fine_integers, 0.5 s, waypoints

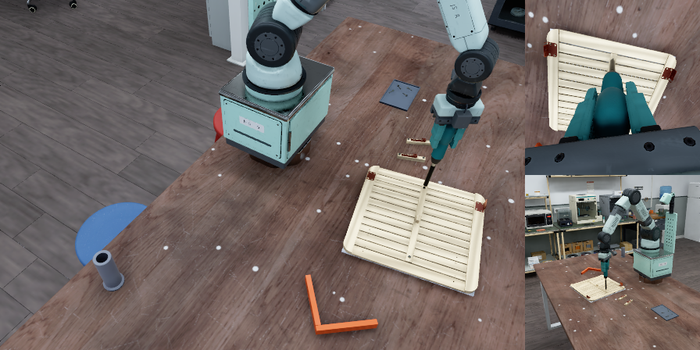R 432 46 195, 0 0 -100, 84 54 0, 34. Camera 485 -837 903, -37 57 -73, 84 54 0
43249,4610,19530,15057,27528,-54,3425

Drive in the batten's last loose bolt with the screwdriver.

43253,4543,19159,15066,27528,-53,0
